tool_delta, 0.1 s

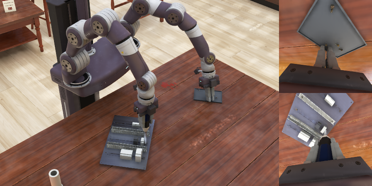R 34 1069 1095, 1 100 0, 79 0 62, 33. L 376 1197 1406, 14 94 -31, 92 -1 40, 9. Base. Camera 1218, 0 64 77, 100 -1 0

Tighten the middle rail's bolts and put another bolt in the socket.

R500500499500500500468 L501500502500500500501
